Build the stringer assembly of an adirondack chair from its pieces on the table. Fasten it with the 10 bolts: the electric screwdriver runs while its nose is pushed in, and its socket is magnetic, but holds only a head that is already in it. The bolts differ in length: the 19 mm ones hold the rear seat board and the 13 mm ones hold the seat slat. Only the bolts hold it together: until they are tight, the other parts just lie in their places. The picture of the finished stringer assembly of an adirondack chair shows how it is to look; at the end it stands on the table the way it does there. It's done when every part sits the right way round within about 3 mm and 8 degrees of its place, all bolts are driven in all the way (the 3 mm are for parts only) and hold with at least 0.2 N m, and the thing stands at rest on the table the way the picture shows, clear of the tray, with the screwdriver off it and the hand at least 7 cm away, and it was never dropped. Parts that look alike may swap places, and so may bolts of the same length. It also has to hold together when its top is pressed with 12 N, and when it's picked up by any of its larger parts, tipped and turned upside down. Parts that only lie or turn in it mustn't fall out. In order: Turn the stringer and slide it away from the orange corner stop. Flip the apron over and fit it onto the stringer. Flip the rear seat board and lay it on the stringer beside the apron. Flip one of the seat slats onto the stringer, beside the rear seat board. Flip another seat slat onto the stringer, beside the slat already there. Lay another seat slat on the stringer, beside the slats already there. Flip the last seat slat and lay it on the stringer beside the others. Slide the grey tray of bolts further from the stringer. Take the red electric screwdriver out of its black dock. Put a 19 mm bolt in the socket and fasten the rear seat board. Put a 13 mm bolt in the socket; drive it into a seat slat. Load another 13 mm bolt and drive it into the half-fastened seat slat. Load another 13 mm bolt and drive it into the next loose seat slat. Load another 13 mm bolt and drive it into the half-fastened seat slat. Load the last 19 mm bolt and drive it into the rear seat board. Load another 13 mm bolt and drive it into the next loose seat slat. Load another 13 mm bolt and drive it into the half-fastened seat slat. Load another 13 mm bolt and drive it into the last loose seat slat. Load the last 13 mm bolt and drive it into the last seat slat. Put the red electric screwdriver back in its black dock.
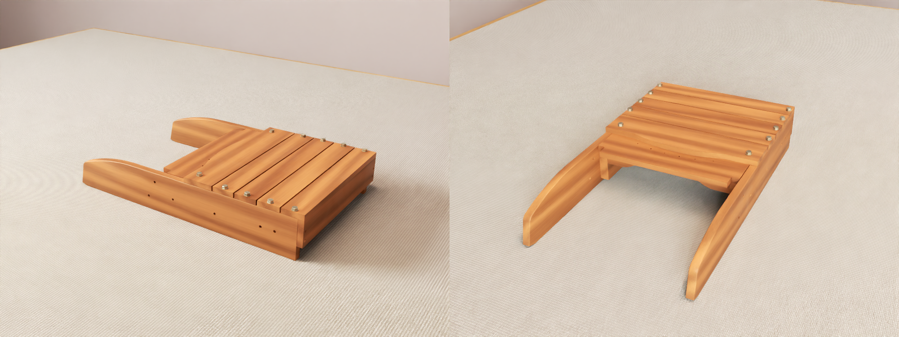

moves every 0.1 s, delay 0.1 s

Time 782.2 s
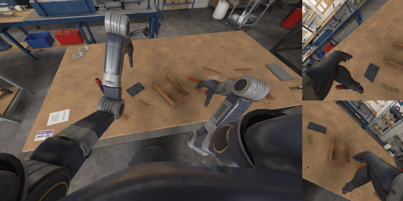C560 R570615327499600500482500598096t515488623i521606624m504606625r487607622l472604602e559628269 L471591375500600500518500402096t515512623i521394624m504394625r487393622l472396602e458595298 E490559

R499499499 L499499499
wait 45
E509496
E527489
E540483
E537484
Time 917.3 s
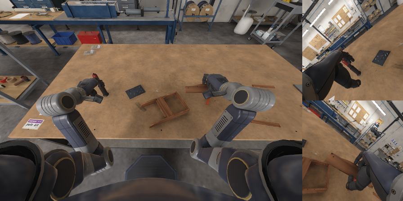C555 R568597336499594534499466594025t516520607i516575607m506545563r490543556l478542551e561629269 L434603335500594534501534406065t515493625i524413626m506413625r490460566l479461560e446631259 E500555

hold
hold
hold
hold
hold
Rt500509498
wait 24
Li500499500
Rt501510497 Lt500503500i499496500m500507498
Lt500509500i496489500m499523488
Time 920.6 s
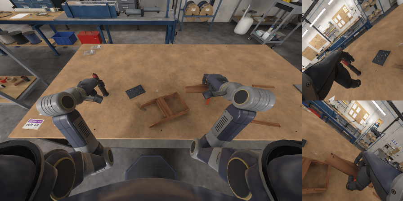C555 R569597336499594534499466594025t516519607i516574607m506545563r490543556l478542551e561629269 L434603335500594534501534406065t515493625i524413626m506413625r490460566l479461560e446631259 E500555

Lt500515499i494485499m499540466
Lt500516498i494486498m500533458
Li495492498m501519463
Lm501505481
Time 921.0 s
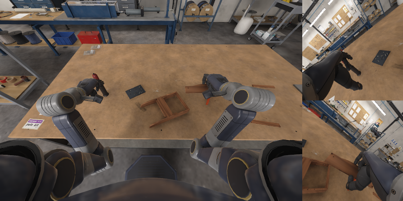C555 R569597336499594534499466594025t516520607i516575607m506545563r490543556l478542551e561629269 L434603335500594534501534406068t515507624i518397625m505451594r490460566l479461560e446631259 E500555

Lm501501492
Lm500500497
Lt500488502i500511502m500500499
Lt500484501i500517500
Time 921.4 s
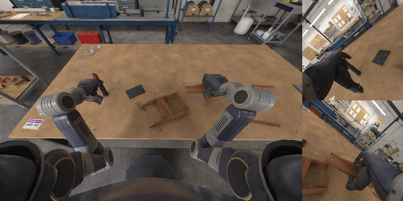C555 R569597336499594534499466594025t516520607i516575607m506545563r490543556l478542551e561629269 L434603335500594534501534406072t515512623i515394624m506456575r490460566l479461560e446631259 E500555

Lt500483497i500516497
Lt500488491i500512489
Lt500489485i500506492
Lt500493489i500504492
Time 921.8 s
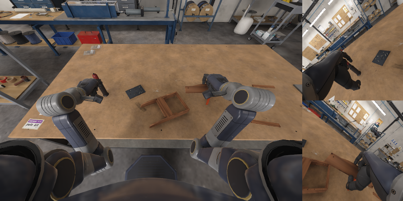C555 R569597336499594534499466594025t516520607i516575607m506545563r490543556l478542551e561629269 L434603335500594534501534406043t515493621i515414621m506456574r490460566l479461560e446631259 E500555

Lt500496494i500503496
Lt500494500i501508497m500500498r500500499l500500499
Lt500489499i501513496m500500497r500500497l501500497
Lt500489498i501512496m500500497
